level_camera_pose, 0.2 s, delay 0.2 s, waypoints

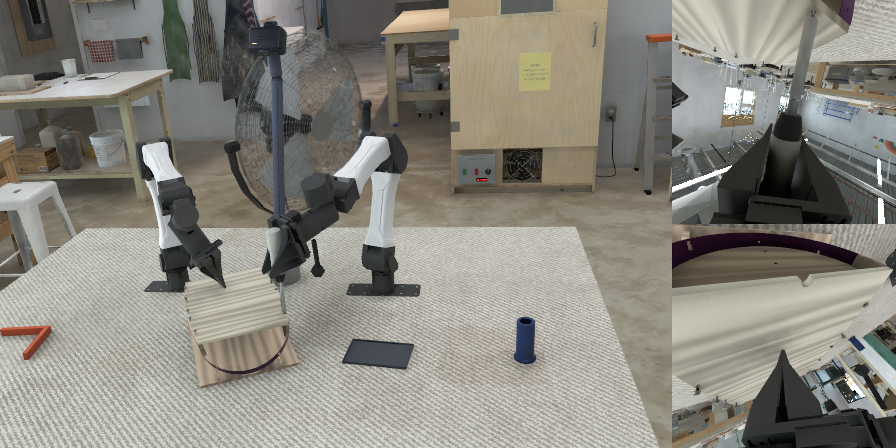R -339 723 1461, 54 78 -32, 77 -31 55, 0. L -195 624 1303, -78 28 -56, 58 0 -81, 29. Camera 852, -3 37 93, 100 8 0
R415681615554578468577469555000 L451656576422528444558500419029

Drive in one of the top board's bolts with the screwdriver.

R415681615554578469577469555000 L452656576421526444558500418019
